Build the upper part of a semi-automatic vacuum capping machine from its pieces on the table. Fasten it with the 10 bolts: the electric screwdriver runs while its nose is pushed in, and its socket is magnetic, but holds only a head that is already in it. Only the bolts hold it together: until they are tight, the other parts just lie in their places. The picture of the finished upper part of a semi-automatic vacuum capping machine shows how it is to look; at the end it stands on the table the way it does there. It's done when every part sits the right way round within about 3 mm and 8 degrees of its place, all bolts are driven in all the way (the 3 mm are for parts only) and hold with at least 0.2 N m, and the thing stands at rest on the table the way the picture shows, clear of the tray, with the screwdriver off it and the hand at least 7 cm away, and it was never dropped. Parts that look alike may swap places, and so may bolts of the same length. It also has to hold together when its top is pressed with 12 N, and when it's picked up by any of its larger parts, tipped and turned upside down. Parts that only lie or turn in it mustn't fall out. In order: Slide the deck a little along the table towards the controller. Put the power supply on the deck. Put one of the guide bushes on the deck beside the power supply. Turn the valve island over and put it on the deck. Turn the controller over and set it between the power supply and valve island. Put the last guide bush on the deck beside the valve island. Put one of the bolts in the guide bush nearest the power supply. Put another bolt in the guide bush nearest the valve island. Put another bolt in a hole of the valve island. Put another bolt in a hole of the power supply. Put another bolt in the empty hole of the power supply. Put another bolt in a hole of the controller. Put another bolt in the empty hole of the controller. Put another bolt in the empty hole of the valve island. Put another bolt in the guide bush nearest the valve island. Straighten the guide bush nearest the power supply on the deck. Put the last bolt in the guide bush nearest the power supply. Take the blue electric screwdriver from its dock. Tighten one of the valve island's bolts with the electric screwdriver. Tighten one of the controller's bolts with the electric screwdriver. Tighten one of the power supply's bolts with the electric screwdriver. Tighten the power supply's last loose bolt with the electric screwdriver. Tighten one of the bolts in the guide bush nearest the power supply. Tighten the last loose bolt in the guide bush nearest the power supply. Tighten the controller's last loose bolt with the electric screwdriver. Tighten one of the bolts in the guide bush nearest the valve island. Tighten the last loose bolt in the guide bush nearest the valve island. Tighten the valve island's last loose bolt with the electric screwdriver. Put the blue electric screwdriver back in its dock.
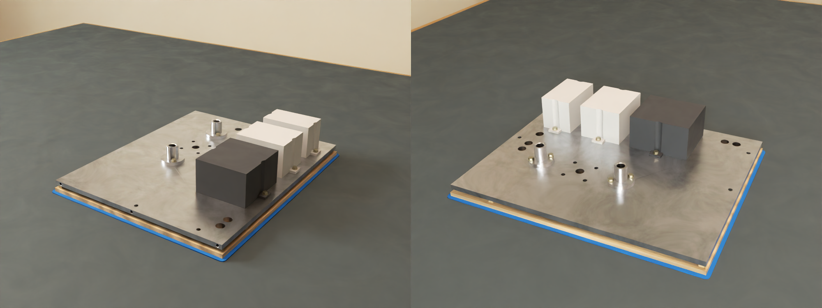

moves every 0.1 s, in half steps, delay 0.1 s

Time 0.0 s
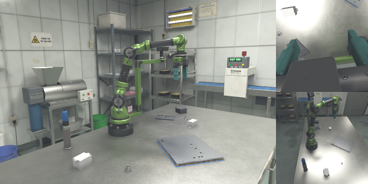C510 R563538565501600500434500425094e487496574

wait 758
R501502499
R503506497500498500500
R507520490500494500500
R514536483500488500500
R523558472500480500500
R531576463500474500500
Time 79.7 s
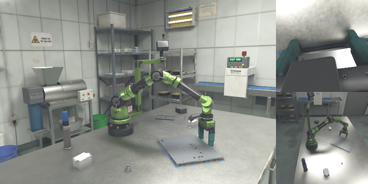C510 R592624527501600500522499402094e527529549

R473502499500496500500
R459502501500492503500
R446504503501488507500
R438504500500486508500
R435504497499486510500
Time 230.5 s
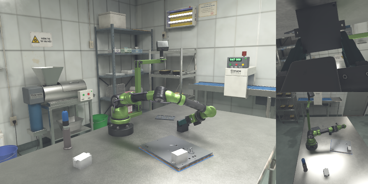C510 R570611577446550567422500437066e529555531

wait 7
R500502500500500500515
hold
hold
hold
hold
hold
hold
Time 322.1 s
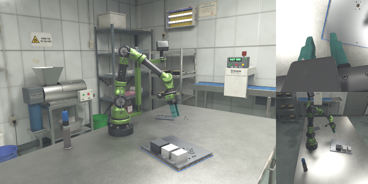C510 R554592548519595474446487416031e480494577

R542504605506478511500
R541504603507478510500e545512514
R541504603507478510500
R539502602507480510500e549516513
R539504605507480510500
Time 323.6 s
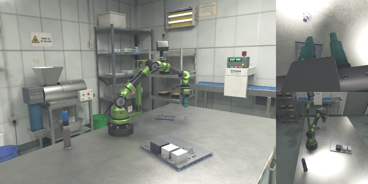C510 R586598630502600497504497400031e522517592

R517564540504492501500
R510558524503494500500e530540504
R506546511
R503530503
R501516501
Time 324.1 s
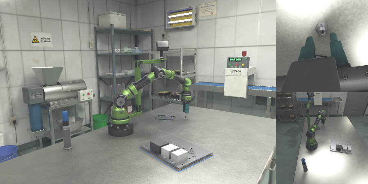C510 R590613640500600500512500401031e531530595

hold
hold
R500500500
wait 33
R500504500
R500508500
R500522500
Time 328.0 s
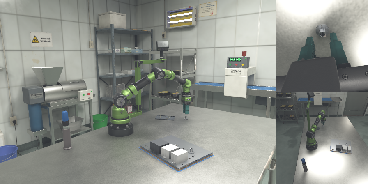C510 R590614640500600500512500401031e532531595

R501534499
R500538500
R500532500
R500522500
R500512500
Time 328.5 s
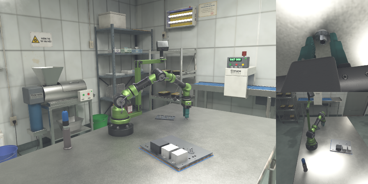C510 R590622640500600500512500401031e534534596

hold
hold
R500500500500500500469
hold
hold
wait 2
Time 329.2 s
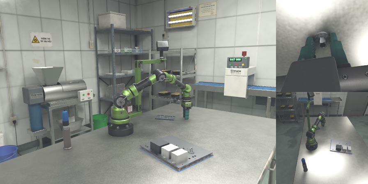C510 R590624640500600500512500401029e534535596

hold
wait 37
R500498500
R501492499
R501482496497500497500
R499472490496498493500
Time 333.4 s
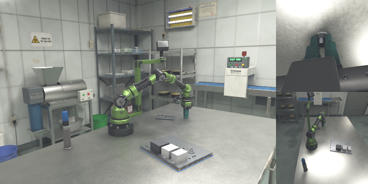C510 R590623640500600500512500401014e534535596

R494458477489492486500
R494448460482488479500e462440487
R492442446473484470500e453432481
R489442435466480463500e445432479
R487440431462478459500e439434484
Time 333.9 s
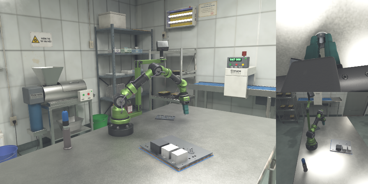C510 R589612632517598488518485403014e526522593

R485438431459480459500e441444486
R485436431455482460500e446454486
R485436431453482462500e451462487
R485436431452484463500e455468491
R482434431452486463500e460474491
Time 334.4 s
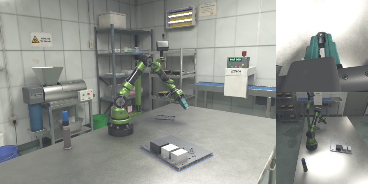C510 R585595614554574461522442421014e511507589

R482434433452488466500
R485438439453490467500e475486494
R487448450462494473500
R489460463472496480500e493496496
R493476479483498489500
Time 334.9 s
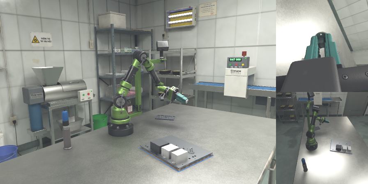C510 R580579597576535445507412454014e502502588

R497490489492500494500e506502494
hold
hold
hold
R500498500
hold
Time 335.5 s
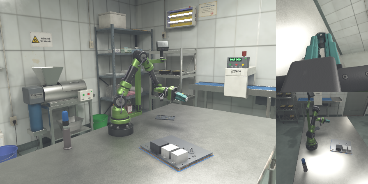C510 R579576594578526443502408461014e502502587

R500500500
hold
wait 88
R500502497
R499506490504500501500
R493514473511502506500
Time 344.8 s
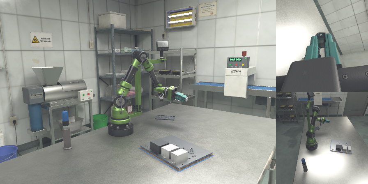C510 R579576594578526443502408461014e502502587

R486522455521504510500
R476532433532506516500
R469540418541510518500
R468546408544512521500
R468548405542516523500
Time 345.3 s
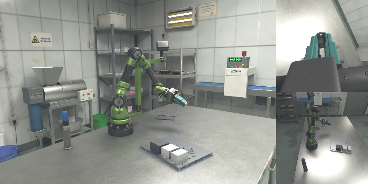C510 R574582580572546448509420441014e492497579

R466546407544518524500
R466544409544518524500
R469540415540518523500
R472536421534516523500
R471536422531518523500
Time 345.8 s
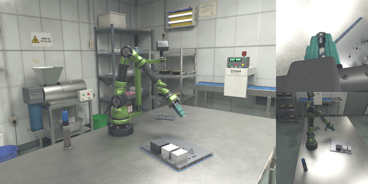C510 R565594555551577462510451414014e481495574

R469536421531520523500
R468538416532522524500
R465540414534524528500e524522414
R462540414532524530500
R462538414530524530500
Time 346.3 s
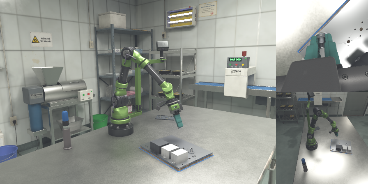C510 R558603535530593478501477403014e486498559

R468540422525522528500
R472542435518520524500
R480538452513514518500
R490532473506508511500
R494522489
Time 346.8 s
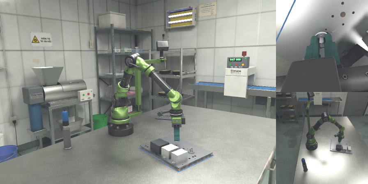C510 R549615514502600499484500401014e493508539

R499512496500500500500
hold
hold
hold
hold
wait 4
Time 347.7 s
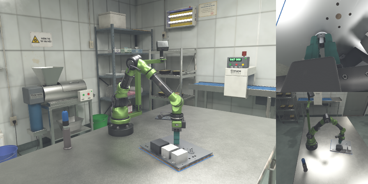C510 R548618513501600500482500402014e494510537

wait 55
R499502501
hold
R500504500
R500506500
R500506500
R500504500
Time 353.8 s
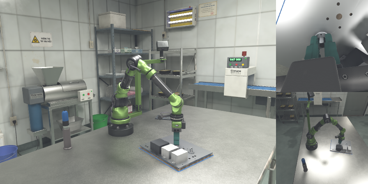C510 R548619513500600500482500402014e495510537

R500504500
hold
R500502500
hold
R500502500
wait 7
R500502500500500500514
R500502500500500500513
hold
hold
hold
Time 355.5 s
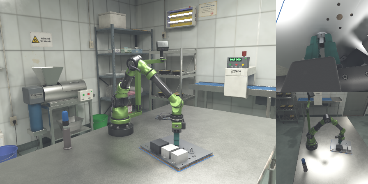C510 R548620513500600500482500402014e495510537

hold
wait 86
R499500499
R497498497497500500500
R499490499
R500478500
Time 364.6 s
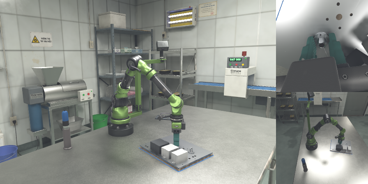C510 R548620513500600500482500402027e495510537

R504468504501498499500
R508462509500496497487
R521464524499492496500
R538472544499486493500
R554482562497480489500
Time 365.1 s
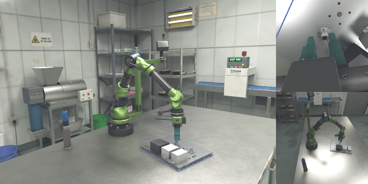C510 R550612515503600499485499401027e493507541

R563488578499476484500
R566494589497476483500
R563496595499474482500
R559496599500474483500
R553496602500474483500
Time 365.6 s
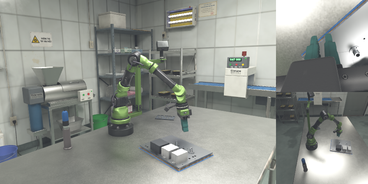C510 R566609536516599498506497400014e496505547

R546496606503474483500
R539496608504474484500e514502514
R534498610504476484500
R527500612506476483500
R520500613507476484500
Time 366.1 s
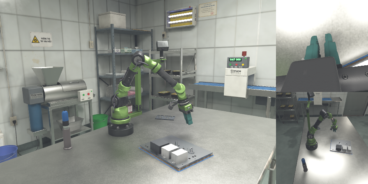C510 R579608564530595505529496404014e501505553

R514498616509476486500
R508498616509476489500
R501498615509478489500
R494498616510478487500
R488498616511478489500
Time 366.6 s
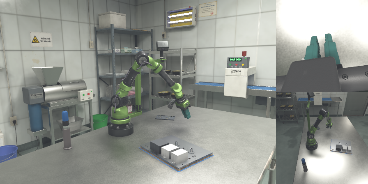C510 R582607595539590519549498413014e505505560

R481500615511476489500
R474500613510478490500
R470500612511478492500
R467502609511478492500
R462508606511480492500
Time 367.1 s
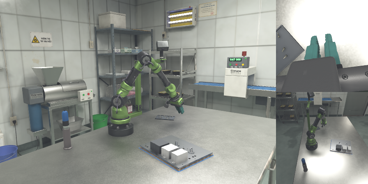C510 R577607626542583536565500424014e509505570

R457512602511482492500
R462520586509486492500
R466530568506488494500
R476534547504492496500
R487532524503496497500
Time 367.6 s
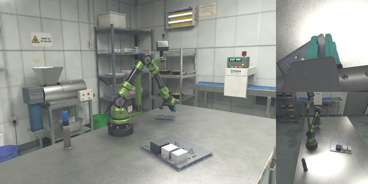C510 R567612650541577549576500435014e510507587

R496522510
R500512503
R499506501
hold
hold
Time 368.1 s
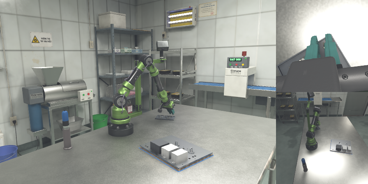C510 R566617654541576551577500437014e512509593

hold
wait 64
R500502500503498497500e507504493
R500506500509496494500
R499512499516496487500e525516486
R499514499518496484500
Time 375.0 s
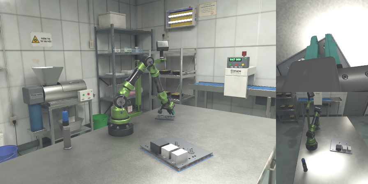C510 R566618654543572554579500438014e513510591

R497514497520496486500
R499512499516496490500
R499510499509498494500
R500508500
R501506499501500499500
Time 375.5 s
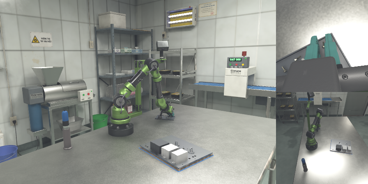C510 R565621653547560564580500440014e521515589

hold
R500500500
hold
R500500500500500500486
hold
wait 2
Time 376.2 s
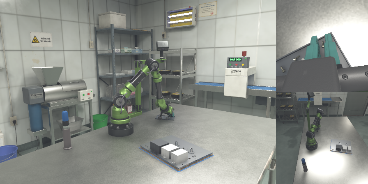C510 R565622653548560564580500440007e521516589

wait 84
R500498500
R500494500
R500488492499500501500
R500482480496502504500
R503482458494502511500
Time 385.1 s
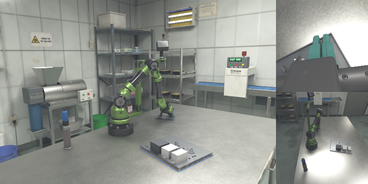C510 R565620652548560564580500440006e520515588

R504484436493502516500
R504490414490504521500
R504496402487506524500
R506500410489504520500
R506502426491504517500
